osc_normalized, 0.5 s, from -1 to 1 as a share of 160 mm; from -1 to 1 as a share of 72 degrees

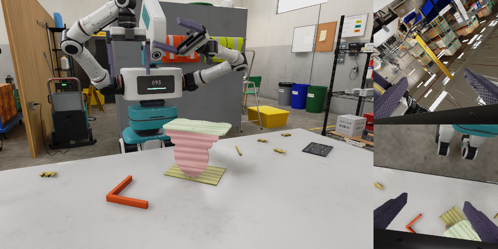R 405 -171 355, -1 1 -100, 0 100 1, 128. L 520 -49 494, 41 -90 17, 75 44 50, 128. Base. Camera 1385 -324 409, -89 36 -27, 37 93 0

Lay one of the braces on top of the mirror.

[0.000, 0.000, 0.000, 0.000, 0.000, 0.000, -1.00, -0.532, 0.026, -0.087, 0.262, -0.457, -0.243, -1.00, 0.000, 0.000, 0.000]
